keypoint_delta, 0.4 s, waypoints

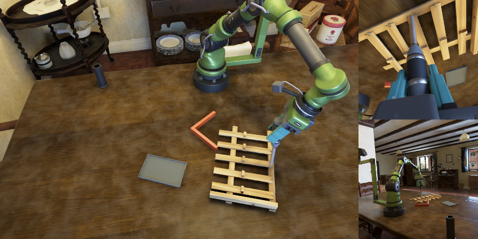R 261 588 461, -38 92 8, -38 -7 -92, 34. Camera 1508, -3 74 67, 100 4 0

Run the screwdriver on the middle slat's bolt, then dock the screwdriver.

R499500501488498468513503531
